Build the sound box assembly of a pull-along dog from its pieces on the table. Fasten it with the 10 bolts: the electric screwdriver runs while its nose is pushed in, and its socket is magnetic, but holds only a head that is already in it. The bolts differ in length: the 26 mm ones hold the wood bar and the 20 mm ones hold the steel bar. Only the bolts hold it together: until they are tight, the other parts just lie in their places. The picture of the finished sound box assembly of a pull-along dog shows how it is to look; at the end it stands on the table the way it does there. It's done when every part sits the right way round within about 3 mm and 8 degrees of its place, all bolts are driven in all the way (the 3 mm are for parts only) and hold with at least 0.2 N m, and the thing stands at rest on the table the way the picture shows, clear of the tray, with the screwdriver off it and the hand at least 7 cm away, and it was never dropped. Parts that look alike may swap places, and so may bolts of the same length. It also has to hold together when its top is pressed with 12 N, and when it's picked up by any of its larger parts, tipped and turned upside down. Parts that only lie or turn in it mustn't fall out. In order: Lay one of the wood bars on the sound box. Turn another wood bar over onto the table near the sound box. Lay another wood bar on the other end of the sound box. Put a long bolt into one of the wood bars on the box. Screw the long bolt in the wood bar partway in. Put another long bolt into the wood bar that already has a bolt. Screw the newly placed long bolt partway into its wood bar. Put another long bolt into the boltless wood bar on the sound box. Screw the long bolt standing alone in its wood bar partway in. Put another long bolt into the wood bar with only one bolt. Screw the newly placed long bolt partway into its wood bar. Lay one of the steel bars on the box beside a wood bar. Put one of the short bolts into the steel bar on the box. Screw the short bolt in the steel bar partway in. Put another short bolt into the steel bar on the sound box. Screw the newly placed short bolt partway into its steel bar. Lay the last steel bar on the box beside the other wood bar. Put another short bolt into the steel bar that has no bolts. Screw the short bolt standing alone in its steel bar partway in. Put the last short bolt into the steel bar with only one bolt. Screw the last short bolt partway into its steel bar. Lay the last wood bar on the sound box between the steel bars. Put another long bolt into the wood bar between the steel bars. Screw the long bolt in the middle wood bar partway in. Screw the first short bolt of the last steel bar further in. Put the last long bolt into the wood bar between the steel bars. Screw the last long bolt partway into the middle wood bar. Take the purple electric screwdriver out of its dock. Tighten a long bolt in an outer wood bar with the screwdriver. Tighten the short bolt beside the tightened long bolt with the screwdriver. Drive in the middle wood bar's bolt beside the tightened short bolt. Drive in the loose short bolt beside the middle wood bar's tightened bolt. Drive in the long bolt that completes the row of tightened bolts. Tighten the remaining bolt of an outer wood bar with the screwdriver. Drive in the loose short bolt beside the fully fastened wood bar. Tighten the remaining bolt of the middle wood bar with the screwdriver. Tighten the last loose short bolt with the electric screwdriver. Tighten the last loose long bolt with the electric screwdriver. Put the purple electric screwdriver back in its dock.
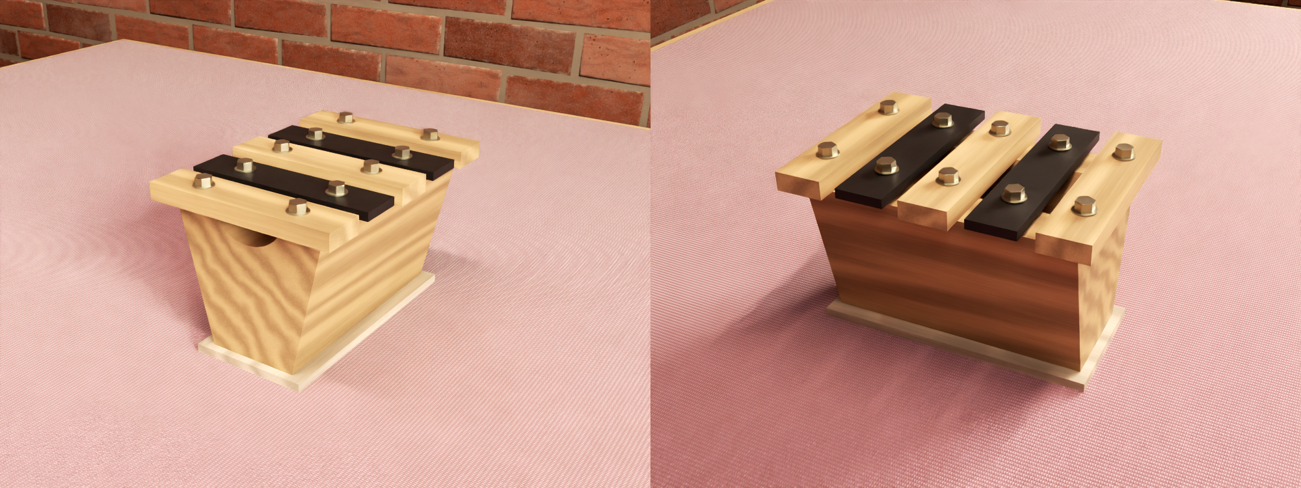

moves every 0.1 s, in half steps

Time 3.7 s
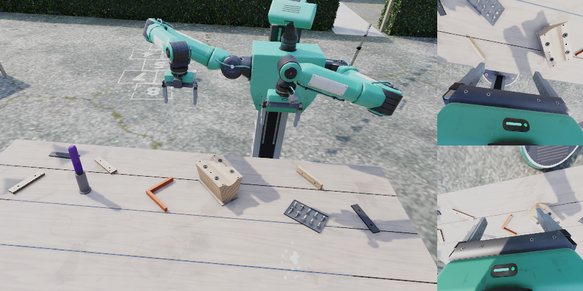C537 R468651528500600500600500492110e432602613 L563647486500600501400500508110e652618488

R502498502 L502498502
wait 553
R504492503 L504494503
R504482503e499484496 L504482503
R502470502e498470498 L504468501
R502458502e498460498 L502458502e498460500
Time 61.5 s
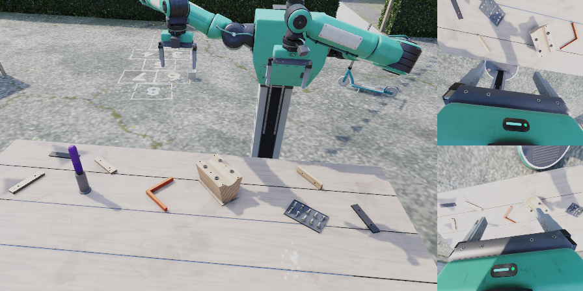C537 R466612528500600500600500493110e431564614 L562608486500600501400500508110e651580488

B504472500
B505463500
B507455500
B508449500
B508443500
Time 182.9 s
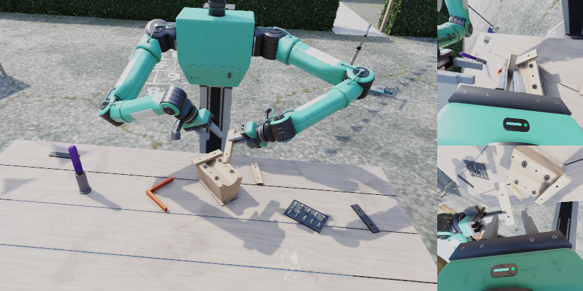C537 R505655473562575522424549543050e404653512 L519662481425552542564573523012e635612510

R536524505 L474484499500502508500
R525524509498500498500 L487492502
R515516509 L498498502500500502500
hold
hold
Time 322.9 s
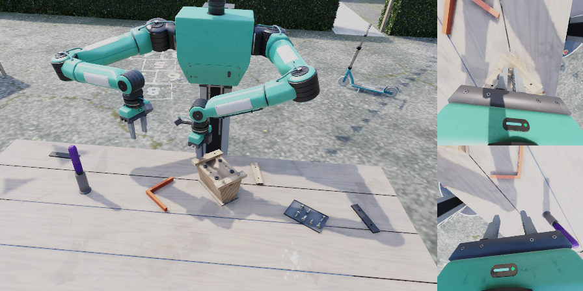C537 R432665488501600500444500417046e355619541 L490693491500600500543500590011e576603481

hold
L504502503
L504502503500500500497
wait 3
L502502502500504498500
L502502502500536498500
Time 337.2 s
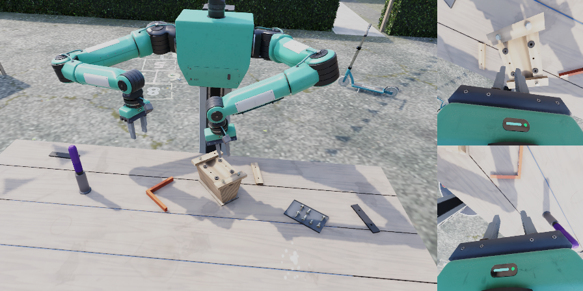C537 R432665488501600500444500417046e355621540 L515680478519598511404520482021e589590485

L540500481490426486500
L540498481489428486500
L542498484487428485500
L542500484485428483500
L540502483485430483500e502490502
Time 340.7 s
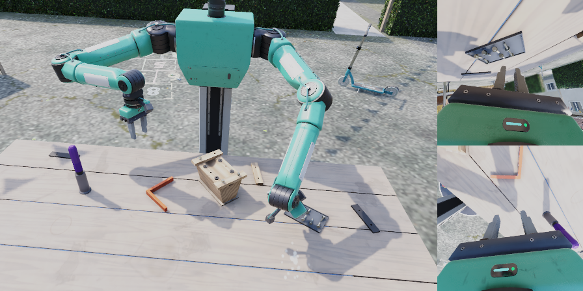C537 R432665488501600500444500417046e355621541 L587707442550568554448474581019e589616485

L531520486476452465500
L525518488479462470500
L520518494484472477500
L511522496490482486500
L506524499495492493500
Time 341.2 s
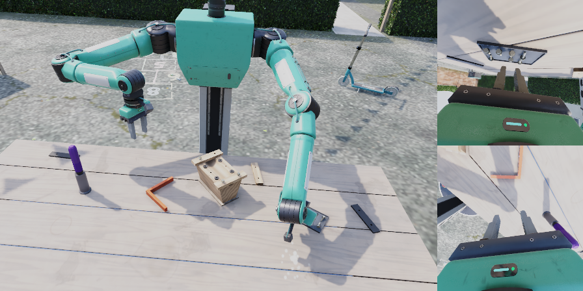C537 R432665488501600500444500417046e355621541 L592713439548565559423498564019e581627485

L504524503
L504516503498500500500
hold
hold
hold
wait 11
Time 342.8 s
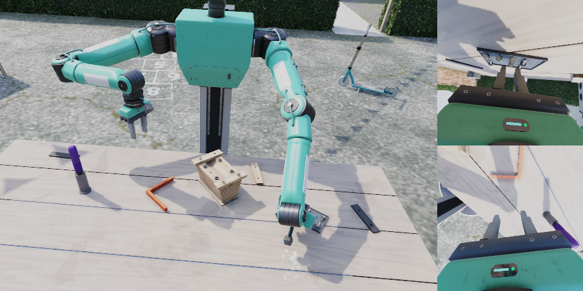C537 R432665488501600500444500417046e355621541 L592717439548565559423499564019e578632486

L503502507
L502506509
L502508509500502500500
L501506506
L501506506
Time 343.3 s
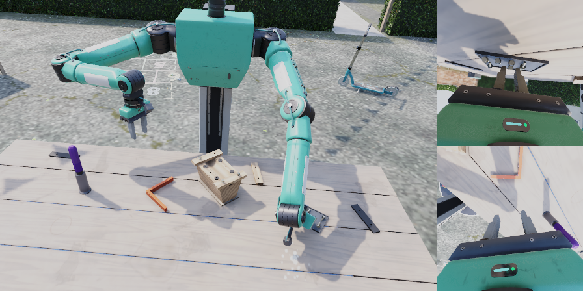C537 R432665488501600500444500417046e355621541 L592719440549565558424499564019e578633486

L501506506
L501506504
L501506504
L501508506
L501508504
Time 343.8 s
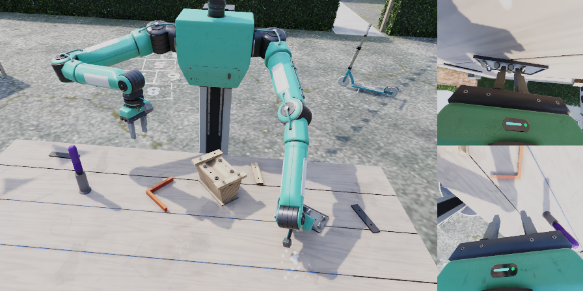C537 R432665488501600500444500417046e355621541 L592721440549565559423499564019e576636487

L501506504
L501502504e486526508
L501502504
L503504507
L501502506
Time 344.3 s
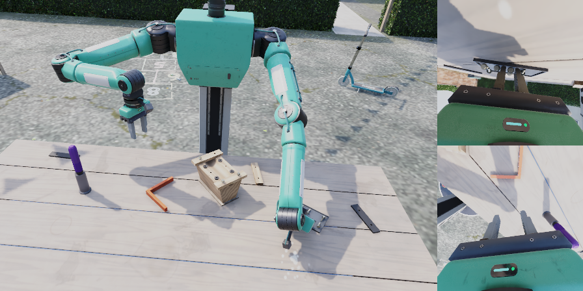C537 R432665488501600500444500417046e355621541 L592722440549565559423500564019e574640488

L501496506
hold
hold
hold
hold
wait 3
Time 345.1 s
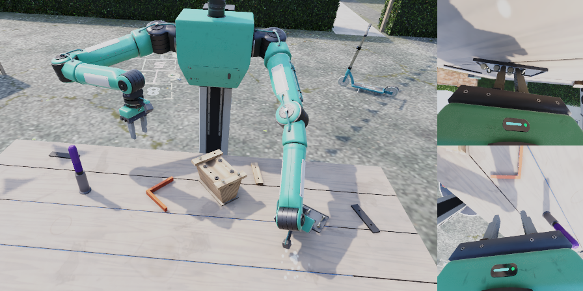C537 R432665488501600500444500417046e355621541 L592722440549565558424499564019e575639488

L501496504500500500480
hold
hold
hold
hold
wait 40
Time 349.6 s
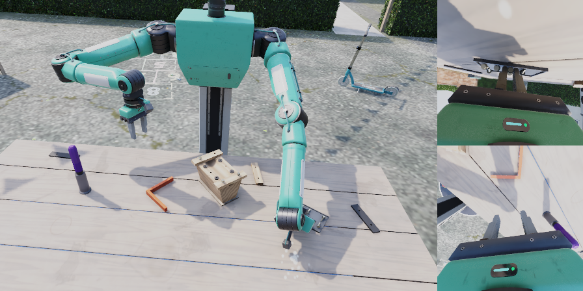C537 R432665488501600500444500417046e355621541 L592722440549565559424499564013e574639488

L501486506500502502500
L500472508501504504500
L494456511504506511500
L480444519507508518500
L463436532507512526500
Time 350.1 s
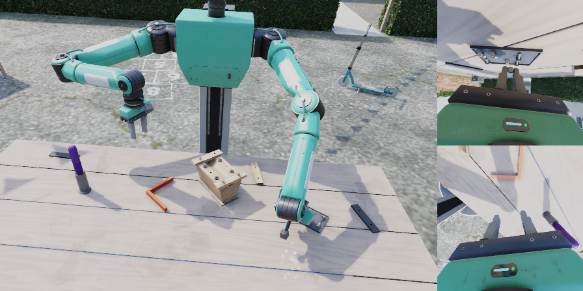C537 R432665488501600500444500417046e355621541 L589713442546568558428490569013e587627486

L447434543510518534500
L436438547511520537500
L432444548511520539500
L432448548511522539500
L434448548511524541500
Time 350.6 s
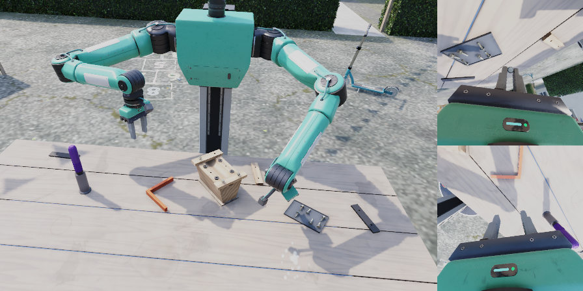C537 R432665488501600500444500417046e355621541 L572697455533576556452462579013e604611489

L433454550508526542500
L431460550506528542500
L431466554506530544500
L428468555505532546500
L426470555503532545500
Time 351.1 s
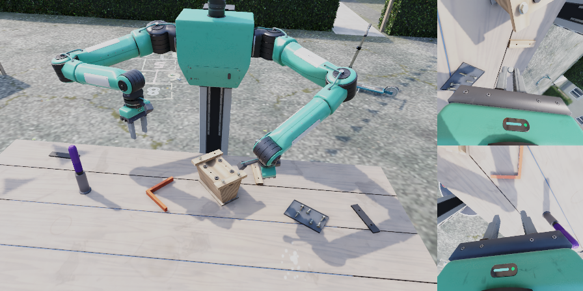C537 R432665488501600500444500417046e355621541 L553687468515584553495447585013e613607493

L422472556501534547500
L417474559499534549500
L417476561497534546500
L417482559495536546500e500512502
Re503502496 L420490556495536548500
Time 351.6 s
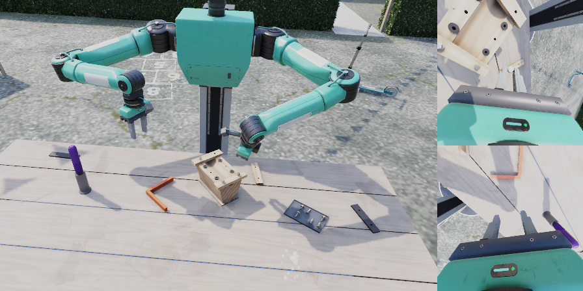C537 R432665488501600500444500417046e355620541 L532681484495587548543458580013e616609495

L420498556491538547500e494528499
L420506556489538545500
L421504550488534542500
L425508549488532540500
L441508540490524533500
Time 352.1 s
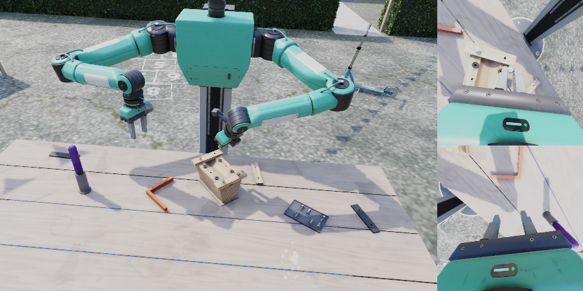C537 R432665488501600500444500417046e355621540 L511683497476587544578490562013e614617495

L457512532492518523500
L473516521495512515500
L486518511497506507500
L495520505
L500518502
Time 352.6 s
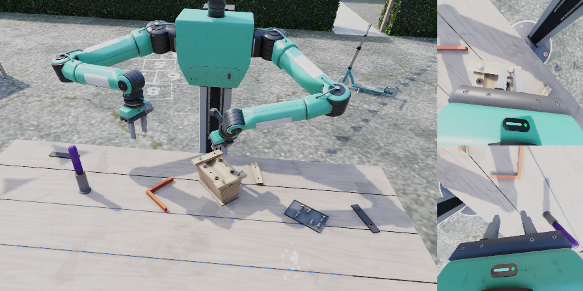C537 R432665488501600500444500417046e355621540 L505687501471586543583499556013e611623494

L502512500
hold
L502500502
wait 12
L502500502500500502500
L502504502
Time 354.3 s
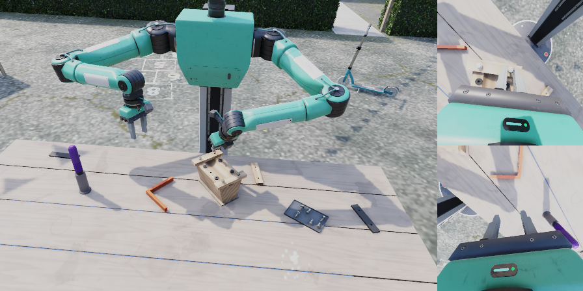C537 R432665488501600500444500417046e355621541 L506689501471586543582500557013e611624495

L502508502498500502500
L500506502498500502500
hold
L502500500
hold
L504500503
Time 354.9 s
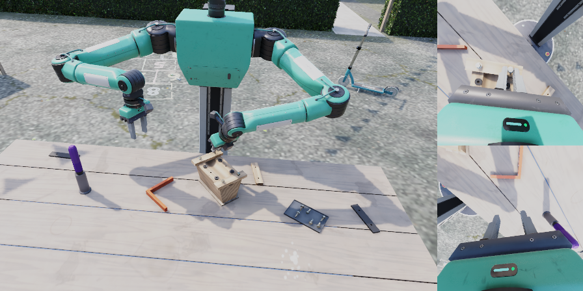C537 R432665488501600500444500417046e355621541 L506690501470586542582501557013e611625495

L501500504
hold
L499500504
L499502504
L502504502
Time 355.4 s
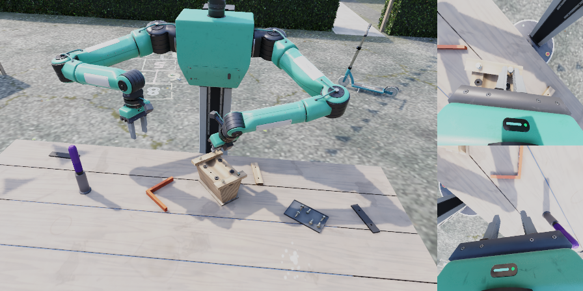C537 R432665488501600500444500417046e355621541 L505691501470586542582501557013e611625495

L502506502
L502506502
L502506502
L504506503
L502506502
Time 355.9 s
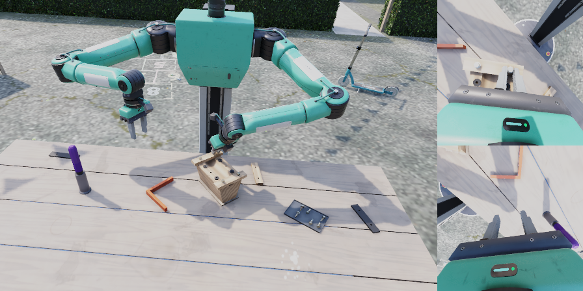C537 R432665488501600500444500417046e355621541 L505693501470586542582501557013e611626495

L502506502
hold
hold
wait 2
L502498502500500500515
L502498502500500500507
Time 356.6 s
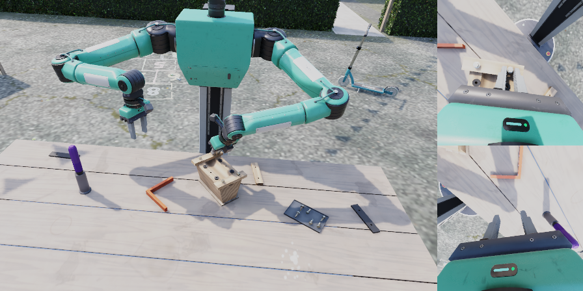C537 R432665488501600500444500417046e355621541 L506693501470586542582501557024e611626495

hold
hold
hold
hold
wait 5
L500498502494500497505
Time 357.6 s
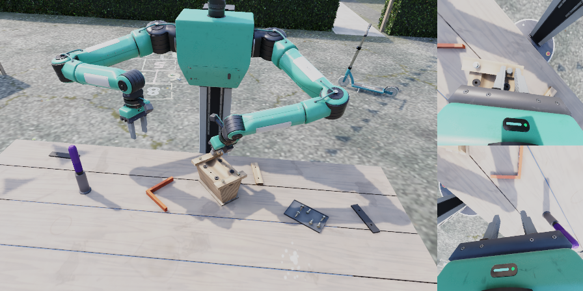C537 R432665488501600500444500417046e355621541 L506693501470586542582501557020e611626495

L500496502484500489500
L500494502473500483500
L499494504469500480500e466460475
L501494504472500478500
L501498504472500478500
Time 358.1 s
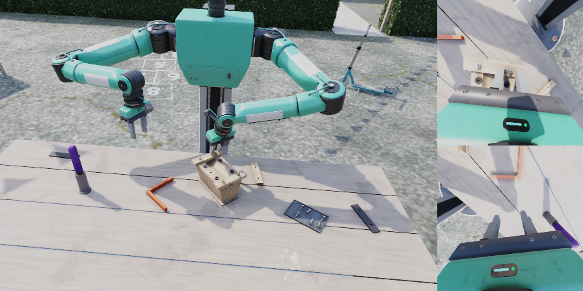C537 R432665488501600500444500417046e355621541 L505692501485596522583501556025e604618490

L501500504471500480500
L501500504471500480500
L500500502477480481500
L500498502488438490500e477504494
L502498500496424497500
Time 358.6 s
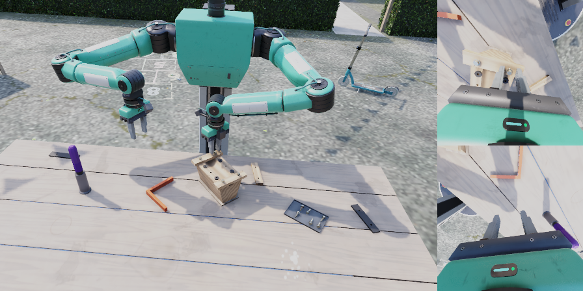C537 R431665488501600500444500417046e355620541 L505693502500600500569500572025e594615486

L502500500500456500500
L502500500500488500500
hold
hold
hold
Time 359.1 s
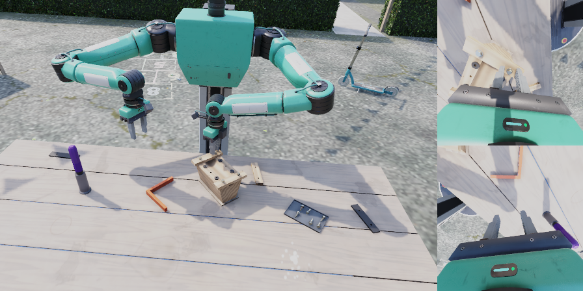C537 R432665488501600500444500417046e355620541 L505693501500600500554500584025e594616486

hold
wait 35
L504500503500500500492
L504498501
L504498499500500500483
hold
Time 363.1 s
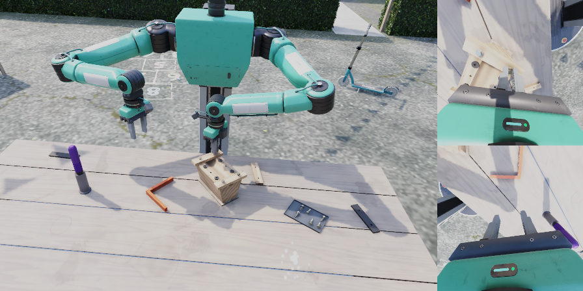C537 R432665488501600500444500417046e355620541 L505693501500600500554500584009e594616486

hold
L502500500
L502502500
hold
L502504502
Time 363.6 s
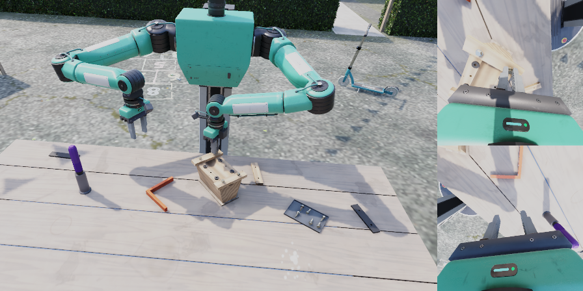C537 R432665488501600500444500417046e355620541 L505693501500600500554500584009e594616486

hold
L502502502
hold
L502502502500514500500
L502502502500550500500
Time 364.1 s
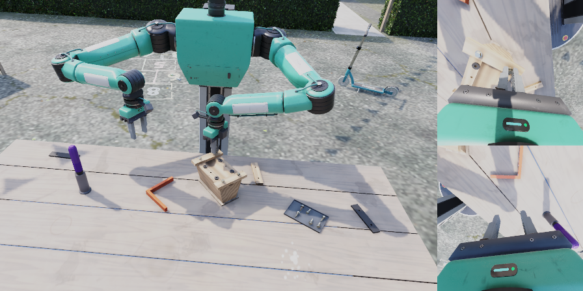C537 R432665488501600500444500417046e355620541 L505693501500600500561500579009e594616486

L501502504500582500500
L501502504500594500500
L500502502500596500500
L500502502500596500500
L502502502500596500500
